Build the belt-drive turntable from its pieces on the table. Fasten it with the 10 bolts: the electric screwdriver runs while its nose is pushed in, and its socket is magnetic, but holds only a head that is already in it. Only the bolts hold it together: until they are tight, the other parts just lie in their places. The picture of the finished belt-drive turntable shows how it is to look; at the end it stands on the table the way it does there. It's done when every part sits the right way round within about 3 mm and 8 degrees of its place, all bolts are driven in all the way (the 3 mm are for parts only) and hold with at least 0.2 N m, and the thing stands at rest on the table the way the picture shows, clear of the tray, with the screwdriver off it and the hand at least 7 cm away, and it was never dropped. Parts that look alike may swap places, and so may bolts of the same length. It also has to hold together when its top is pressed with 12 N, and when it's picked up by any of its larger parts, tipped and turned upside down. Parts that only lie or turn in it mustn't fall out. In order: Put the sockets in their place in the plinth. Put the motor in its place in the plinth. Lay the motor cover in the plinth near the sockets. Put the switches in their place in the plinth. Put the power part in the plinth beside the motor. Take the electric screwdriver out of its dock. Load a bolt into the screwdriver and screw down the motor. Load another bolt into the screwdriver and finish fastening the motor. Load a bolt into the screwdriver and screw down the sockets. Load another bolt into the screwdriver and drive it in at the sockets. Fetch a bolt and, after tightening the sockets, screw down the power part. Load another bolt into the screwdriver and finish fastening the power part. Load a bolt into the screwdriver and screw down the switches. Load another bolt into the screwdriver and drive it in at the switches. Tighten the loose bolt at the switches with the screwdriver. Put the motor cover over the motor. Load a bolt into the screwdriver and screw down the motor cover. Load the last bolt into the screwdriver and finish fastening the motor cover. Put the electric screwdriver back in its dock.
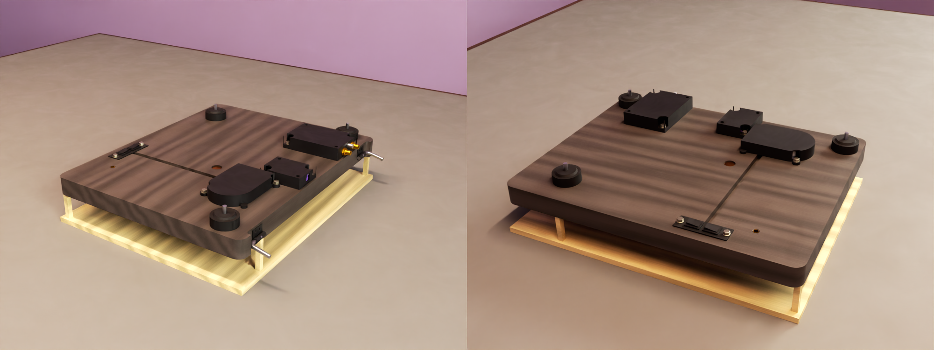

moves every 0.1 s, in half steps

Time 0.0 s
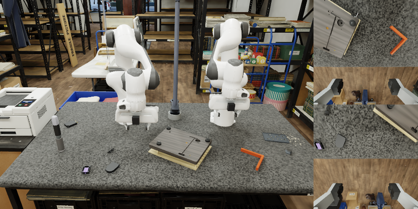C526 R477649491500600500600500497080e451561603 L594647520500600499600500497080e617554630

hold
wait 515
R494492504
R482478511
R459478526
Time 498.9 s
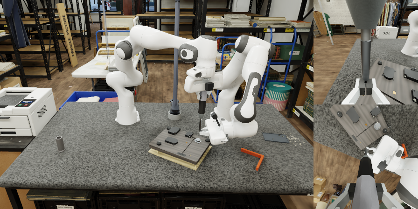C526 R558618514501600497592501540032e466569592 L558667514400510503503500600002e639570583

hold
R500504500
R500496500
R500496500 L498496500500500502504
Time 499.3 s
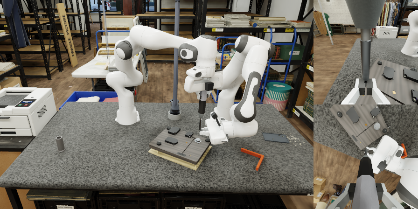C526 R558617514501600497592500540032e466569592 L558667514401510503503500600003e639570583

L500498500
hold
hold
hold
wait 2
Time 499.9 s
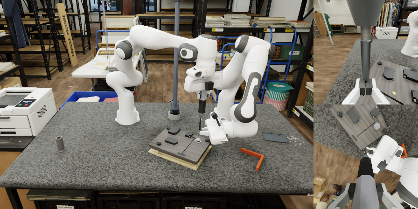C526 R558617514501600497592500540032e466569592 L558667514400509503503500600002e639570583

hold
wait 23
L500500500500500500514
L500500500500500500512
hold
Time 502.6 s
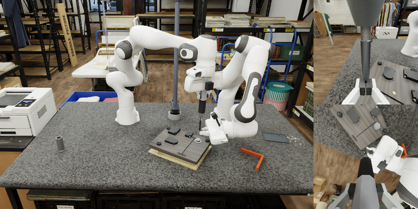C526 R558617514501600497592500540032e466569592 L558667514400509503503500600002e639570583

hold
L500498500
L500500500
R500492500
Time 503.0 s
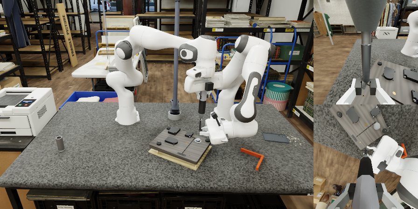C526 R558618514501600497592500540032e466569592 L558667514400509503503500600014e639570583

R500482498
R498470498 L502500500
R472472503 L520500501
R440486507 L542502504500498498500
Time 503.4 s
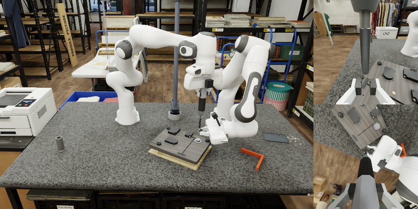C526 R558614513501600497592500540032e465568593 L558667514400509503503500600014e640570583

R414506508 L570504509500496494500
R408526510 L587506514500496490500
R414546512 L597512515499494484500
R428564511 L599516519501490478500
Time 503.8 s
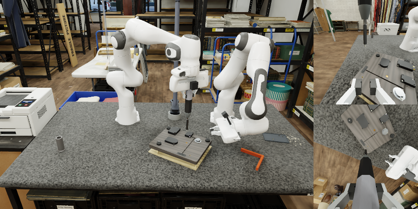C526 R539619516502600497592499540032e458560607 L576668517401516499499500600014e640566590

R446580511 L599520521501488474500
R462590510 L601522521501488470500
R480588505 L601522521503488470500
R494578500 L599516523503490470500
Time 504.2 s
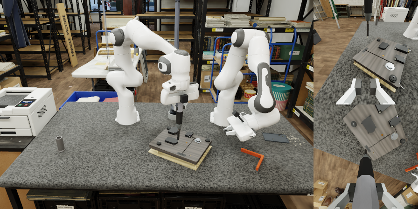C526 R530637517501600497592500540032e457558610 L597672521407535490490500599014e637560600

R502560500 L599518525505490470500
R502540500 L601522523505488472500
R502518500 L603526523505488472500
L601526521507488470500
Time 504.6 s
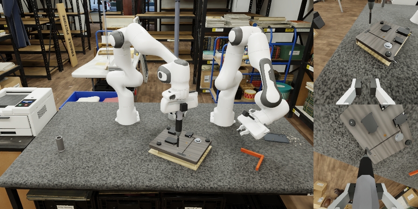C526 R530647517501600497592500540032e456560607 L618677527417553484481500598014e634558607

L597524523507488470500
L597524527507488472500
L597522527507488472500
L595520524509488472500
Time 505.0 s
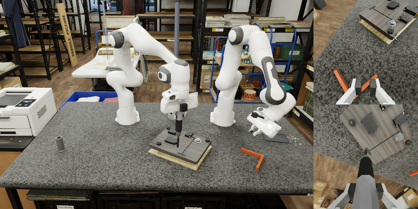C526 R530647517501600497592500540032e456560607 L638681532431569480472500596014e634557610

L597518523509488472500
L599518525509488470500
L599522529511486469500
L598526533511486471500
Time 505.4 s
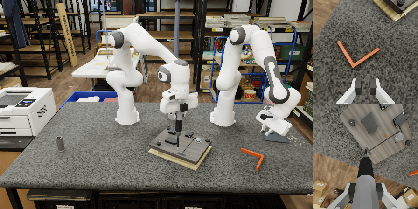C526 R530647517501600497592500540032e456560607 L659685538448583479463500593014e635557612

L594528540511488471500
L592524544513488471500
L590522550513488471500
L589522554513488473500
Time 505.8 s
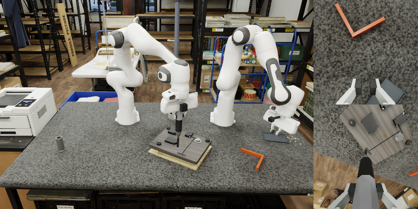C526 R530647517501600497592500540032e456560607 L678690547466593483455500589014e639557612

L585524560515486473500
L583526562515486473500
L577526566515488473500
L571526571515488473500
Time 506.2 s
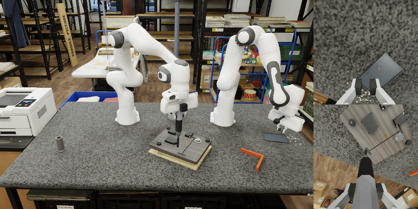C526 R530647517501600497592500540032e456560607 L695695560484598490447500585014e644558613

L570526573515488475500e534508508
L566532573513490479500
L555546561509494488500
L538556546504498492500
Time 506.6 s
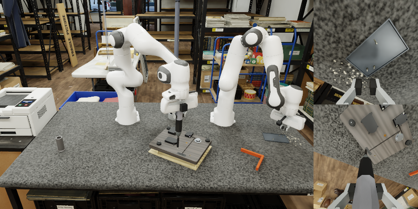C526 R530647517501600497592500540032e456560607 L708702575498600499441500581014e653560613

L521554527502498496500
L507544512
L502526500
hold
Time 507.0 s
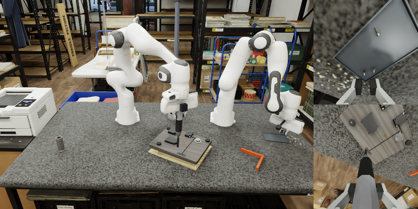C526 R530647517501600497592500540032e456560607 L711711579499600500440500580014e661565610

hold
hold
hold
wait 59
L500500500500500500497
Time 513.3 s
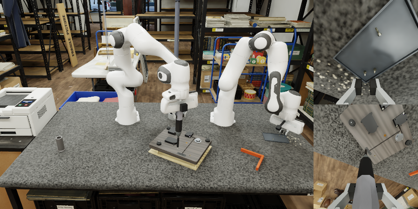C526 R530647517501600497592500540032e456560607 L711711578500600500440500580014e661565610

R500504500 L500508500500502500507
R502514500 L500518500500504500500
R502518500 L500524500
R502516498 L500520498500502500500
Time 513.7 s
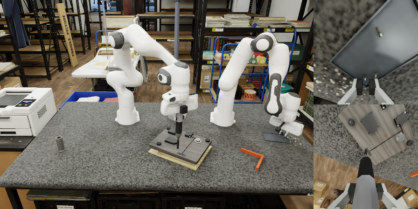C526 R530650517501600497592500540032e456560605 L711715578500600500442500581011e664567608

R502512498e493504486 L500518498
R502510500 L500516500
R500506500 L500512500
R500506500
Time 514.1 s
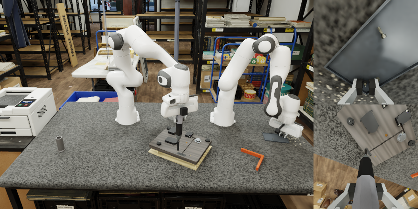C526 R531652517501600497592500540032e456561603 L711718578500600500442500582011e667569607

R500506500 L500502498
R500504500 L502502500
R500502502
R500502502 L502502500
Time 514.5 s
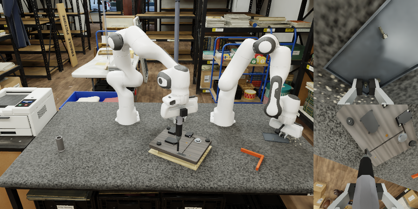C526 R531654517501600497592500540032e455561603 L711718578500600500442500582011e667570606

R500500500
hold
hold
L500500500500500500497
hold
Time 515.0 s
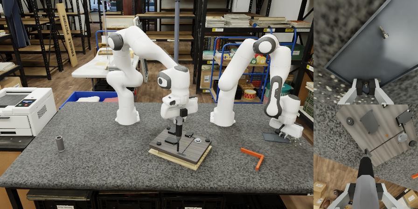C526 R531654517501600497592500540032e455561602 L711718578500600500442500582011e667570606

R500498502
L500500500500500500497
hold
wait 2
R502500500
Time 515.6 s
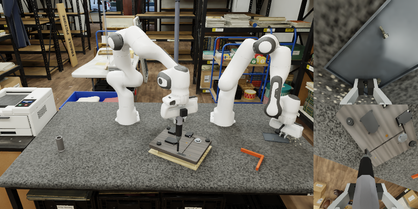C526 R531654517501600497592500540032e456561603 L711718578500600500442500582006e667570606

hold
R502500500 L498494498
R500500500 L496488496500498500500
L492486492
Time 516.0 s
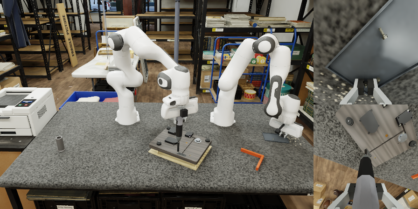C526 R531655517501600497592500540032e456561602 L711717578500600500442500581006e666569607

L487492489500498500500
L485496485500498500500
L485498487
L490502490
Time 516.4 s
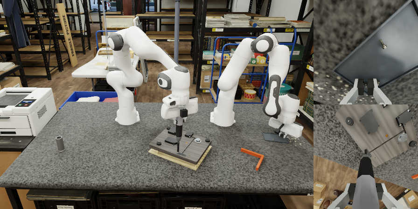C526 R531655517501600497592500540032e456561602 L709716575500600499441500581006e664568606

L492508494
L496510496
L498510498500500500507
hold
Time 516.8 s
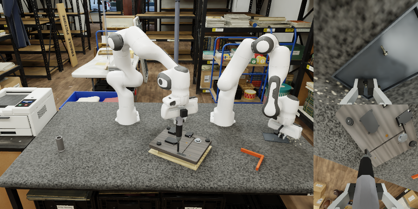C526 R531655517501600497592500540032e456561602 L707717574500600500441500581006e665569604

hold
hold
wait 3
L502500502
L506498504
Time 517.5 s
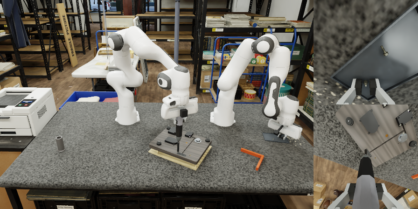C526 R531655517501600497592500540032e456561602 L708718574500600500441500581013e665569604

L508498506
L512498507
L512500509
L512500509
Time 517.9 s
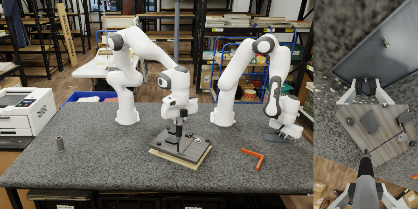C526 R531655517501600497592500540032e456561602 L710717576500600500441500581013e666569605

L508502506
L504504502
L500504500
L500502500
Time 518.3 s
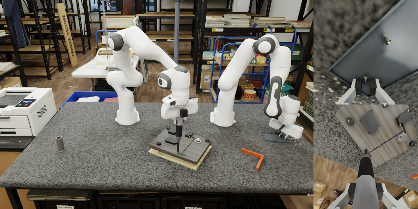C526 R531655517501600497592500540032e456561602 L711718576500600500441500581013e667570605

hold
L498502500500500500496
hold
L500500500500500500497
hold
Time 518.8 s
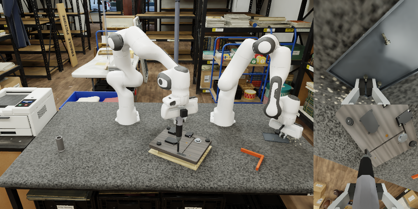C526 R531655517501600497592500540032e456561602 L710718577500600500441500580003e667570605

L500500500500500500497
hold
hold
L500500500500500500504
hold
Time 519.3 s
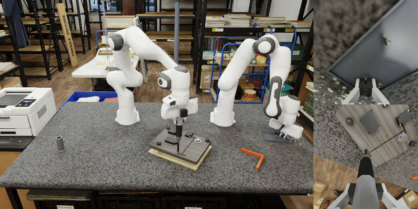C526 R531655517501600497592500540032e456561602 L710718577500600500441500580002e667570605

hold
hold
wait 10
R500498498
R502500496
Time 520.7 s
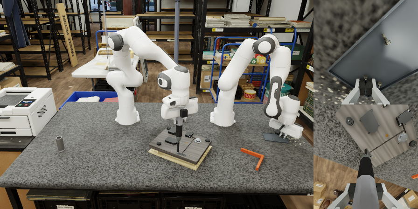C526 R531655517501600497592500540032e456561602 L710718577500600500441500580002e667570605

hold
hold
R500500500
R500502500
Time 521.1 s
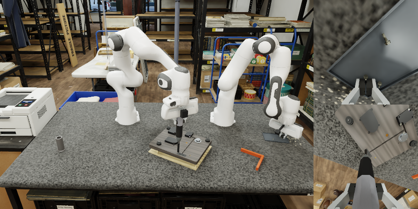C526 R531656517501600497592500540032e456562601 L710718577500600500441500580002e667570605

R500502500
hold
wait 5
R498500502
R498502504
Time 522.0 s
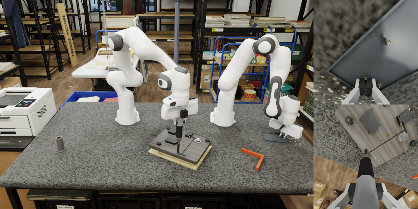C526 R531656517501600497592500540032e456562601 L710718577500600500441500581002e667570605

hold
hold
hold
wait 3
R500500502
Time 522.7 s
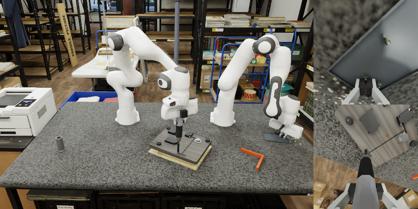C526 R531656517501600497592500540032e456561602 L710718577500600500441500580002e667570605

hold
hold
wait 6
R500500500
R500502498
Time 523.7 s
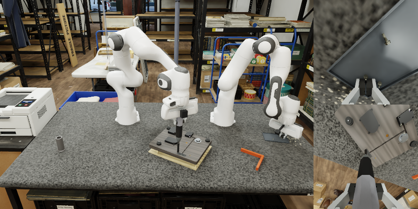C526 R531656517501600497592500540032e456562602 L710718577500600500441500580002e667570605

R500506498
R500510498
R498510500
R498510500
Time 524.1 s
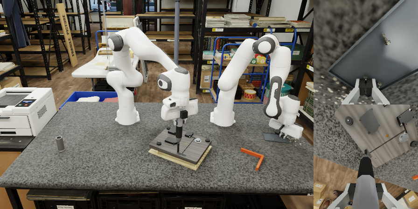C526 R531657517501600497592500540032e456562601 L710718577500600500441500581002e667570605

hold
hold
hold
R500508500
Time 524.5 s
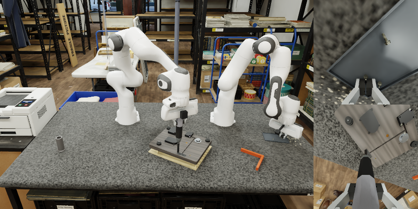C526 R531657517501600497592500540032e456562601 L710718577500600500441500580002e667570605

hold
hold
R498504500
R498498500
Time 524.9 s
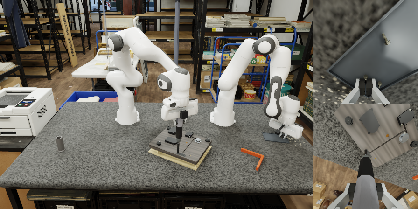C526 R531657517501600497592500540032e456562601 L710718577500600500441500580002e667570605

R498496500
hold
hold
hold
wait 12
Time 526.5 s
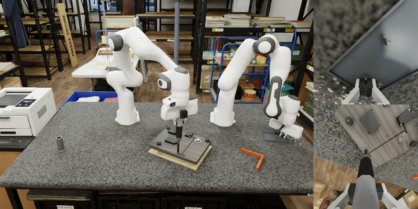C526 R531656517501600497592500540032e455562601 L710718577500600500441500580002e667570605

hold
hold
hold
hold
hold
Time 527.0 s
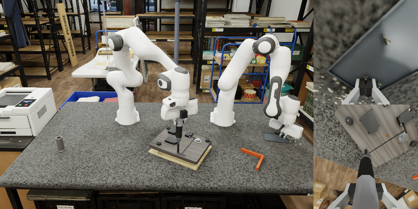C526 R531656517501600497592500540032e455562601 L710718577500600500441500580002e667570605

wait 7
R500492500 L500492500
R500476500 L500474500
R500448498 L492452490
R502420498 L477436477498502504500
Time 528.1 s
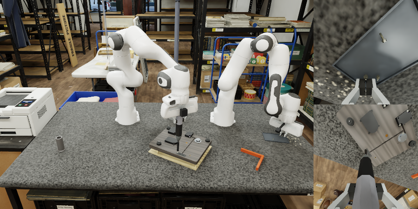C526 R531654517501600497592500540032e456561603 L710715576500600500441500580002e662566608

R504404498 L458436458496504508500
R504394500 L443450439491508514500
R504392500 L430466427489510521500
R506390500 L426474425487512523500
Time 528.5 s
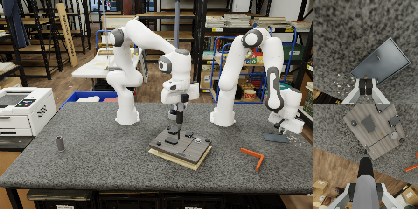C526 R531631517501600497592500540032e456558611 L699702565491599494444500583002e651560611

R516394499 L424474427485512525500
R530400501 L421472432485514527500
R550418500 L419470436485512527500
R574440495 L417470438485512527500
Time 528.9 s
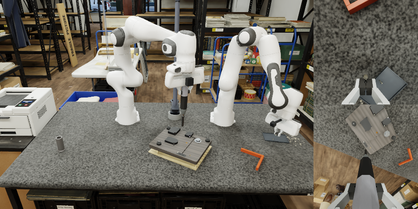C526 R537611517501600497592500540032e458559609 L683697550474595486452500588002e645559611

R588468492 L413472440487512527500
R590488488 L409474446487514527500
R575502486 L404476456487514529500
R554508491 L400474465487512529500
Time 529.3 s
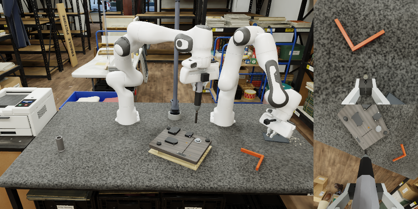C526 R554607515500600497592501540032e464567595 L664691539455587481461500592002e640558610

R530508497 L400470469489512529500
R514502499 L401470471491514528500
L401472473491514528500
L399474475491512530500
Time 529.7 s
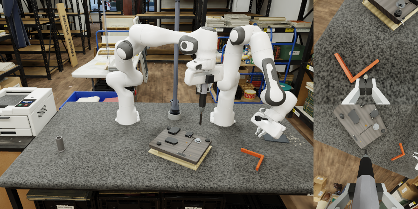C526 R558609514501600497592500540032e466569592 L643685533438576480469500595002e635557610

L395476477491512530500
L393478477491512530500
L393480477493514528500
L397482477493512528500e519510477
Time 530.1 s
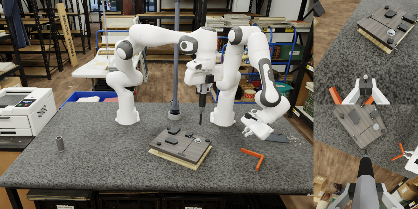C526 R558609514501600497592500540032e466569592 L621681528422561483478500598002e634558607

L399482479495512530500
L401480479495512530500
L401478479495512530500
L401474479495512530500
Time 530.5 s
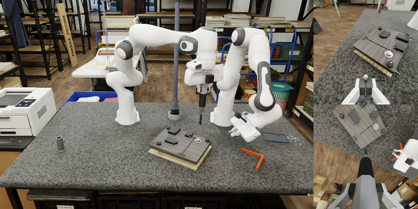C526 R558609514501600497592500540032e466569592 L600677523410543489487500599002e639560602

L401476479497512530500
L401480481497512528500
L401484481499512528500
L401484481499512528500
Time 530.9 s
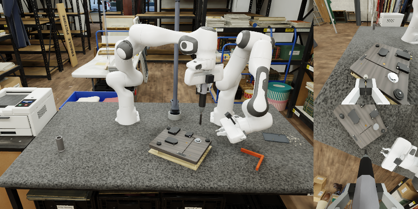C526 R558609514501600497592500540032e466569592 L582673520404527496495500600002e644566592

L405484480499510526500
L411486482499506518500
L425488486501502512500
L445490489
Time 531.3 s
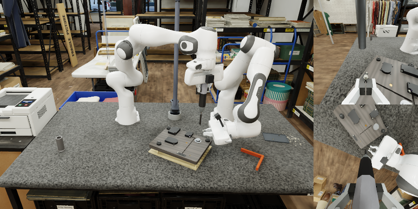C526 R558609514501600497592500540032e466569592 L561669515401510502503500600002e647572583

L470494493
L486498497500500500500
hold
L500500500
